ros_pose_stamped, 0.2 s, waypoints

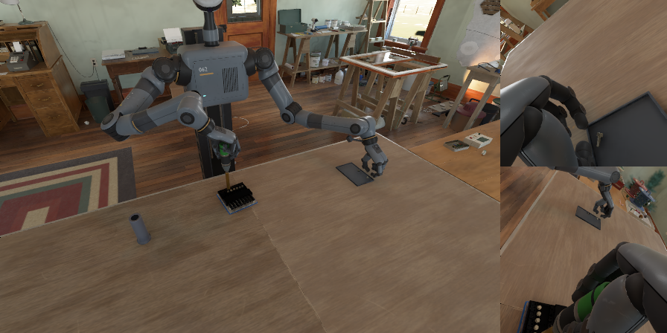R 444 -83 206, -4 2 -100, 24 97 1, 25, tips 17 17 124, 24 58 125, 6 61 124, -14 43 56. L 590 533 24, 0 0 -100, -99 -14 0, 5, tips 17 -31 107, 25 -62 109, 6 -44 75, -13 -41 66. Base. Camera 1181 -288 722, -74 30 -60, 38 92 -2
right_pose: {position: {x: 0.4445, y: -0.0834, z: 0.2065}, orientation: {x: -0.121, y: -0.992, z: -0.009, w: 0.020}}
right_gripper: {position: 0.0254}
right_thumb: {thumb_x: 0.0174, thumb_y: 0.0171, thumb_z: 0.1236}
right_index: {index_x: 0.0244, index_y: 0.0575, index_z: 0.1246}
right_middle: {middle_x: 0.0056, middle_y: 0.0606, middle_z: 0.1236}
right_ring: {ring_x: -0.0135, ring_y: 0.0427, ring_z: 0.0562}
left_pose: {position: {x: 0.5900, y: 0.5326, z: 0.0244}, orientation: {x: -0.755, y: 0.656, z: -0.001, w: 0.001}}
left_gripper: {position: 0.0048}
left_thumb: {thumb_x: 0.0171, thumb_y: -0.0315, thumb_z: 0.1074}
left_index: {index_x: 0.0253, index_y: -0.0615, index_z: 0.1087}
left_middle: {middle_x: 0.0056, middle_y: -0.0440, middle_z: 0.0750}
left_ring: {ring_x: -0.0132, ring_y: -0.0407, ring_z: 0.0664}
base: {forward: 0.0000, left: 0.0000, turn_left: 0.000}

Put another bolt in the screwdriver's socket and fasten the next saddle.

right_pose: {position: {x: 0.4474, y: -0.0763, z: 0.2244}, orientation: {x: -0.121, y: -0.992, z: -0.006, w: 0.020}}
right_gripper: {position: 0.0111}
right_thumb: {thumb_x: 0.0196, thumb_y: 0.0469, thumb_z: 0.1165}
right_index: {index_x: 0.0245, index_y: 0.0468, index_z: 0.1215}
right_middle: {middle_x: 0.0056, middle_y: 0.0435, middle_z: 0.1152}
right_ring: {ring_x: -0.0134, ring_y: 0.0427, ring_z: 0.0562}
left_pose: {position: {x: 0.5898, y: 0.5327, z: 0.0241}, orientation: {x: -0.755, y: 0.656, z: -0.001, w: 0.001}}
left_gripper: {position: 0.0045}
left_thumb: {thumb_x: 0.0172, thumb_y: -0.0322, thumb_z: 0.1082}
left_index: {index_x: 0.0255, index_y: -0.0614, index_z: 0.1085}
left_middle: {middle_x: 0.0056, middle_y: -0.0440, middle_z: 0.0748}
left_ring: {ring_x: -0.0132, ring_y: -0.0407, ring_z: 0.0665}
base: {forward: 0.0001, left: -0.0001, turn_left: 0.000}
